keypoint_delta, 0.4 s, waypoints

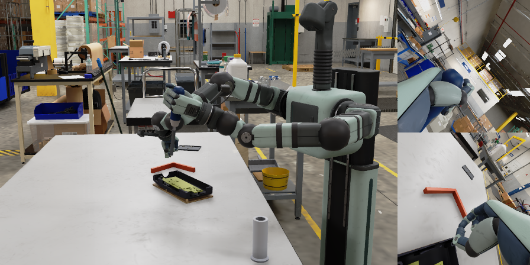R -118 495 1784, 3 100 8, 28 -8 96, 0, tips 14 32 91, 16 42 92, 6 38 53, -8 36 47. L -96 168 1329, -73 -43 54, 55 11 83, 0, tips 31 -53 86, 16 -30 65, 5 -27 63, -7 -23 60. Base. Camera 589, 0 22 98, 100 1 0

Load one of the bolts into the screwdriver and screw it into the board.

R501500498498500498500499507t502510495i503490492m500499502r500500500 L501498498500503502499503502t497490494i501494477m501491478r499487480 B475453482
